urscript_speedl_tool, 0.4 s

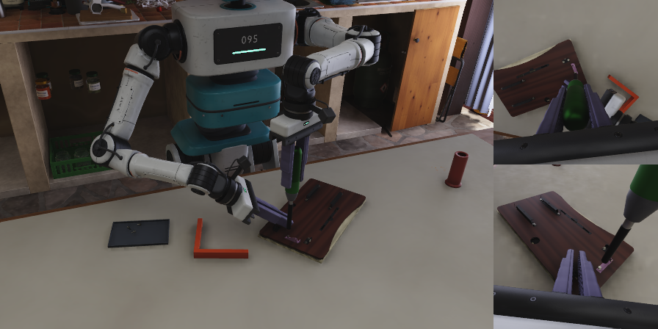R 117 742 944, 81 57 14, 17 0 -99, 9. L 118 581 898, 0 100 0, -71 0 -71, 32. Base. Camera 774, 1 52 85, 100 -2 0

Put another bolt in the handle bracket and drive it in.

speedl(in_tool([0.024, 0.000, -0.038, 0.00, 0.00, 0.00]), a=5) # right
rq_move(236) # right
speedl(in_tool([0.035, -0.022, -0.082, 0.00, 0.00, 0.00]), a=5) # left
rq_move(254) # left
set_base([0.000, 0.000, 0.000])
